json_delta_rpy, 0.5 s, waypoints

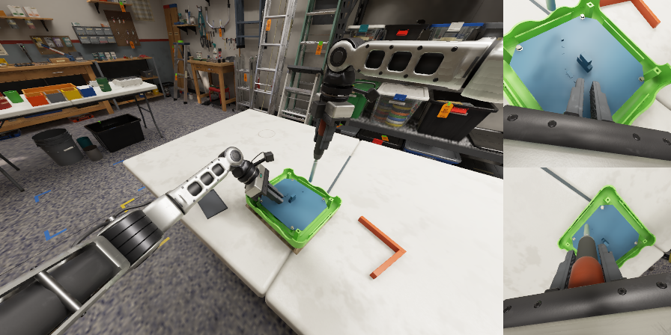R 533 -254 240, 1 0 -100, -100 0 -1, 35. L 490 -138 59, -19 -72 -67, -96 26 0, 11. Base. Head -6 38. Camera 126 -9 482, 78 -8 -62, -10 -99 0

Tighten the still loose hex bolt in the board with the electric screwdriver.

{"right": {"position": {"x": -52.1, "y": -38.1, "z": -10.5}, "rotation": {"roll": 0.1, "pitch": 0.4, "yaw": 0.0}, "grip": 0.00}, "left": {"position": {"x": -0.3, "y": 0.7, "z": -2.0}, "rotation": {"roll": 0.2, "pitch": 0.1, "yaw": 0.0}}, "head": {"pan": -0.1, "tilt": 0.0}}
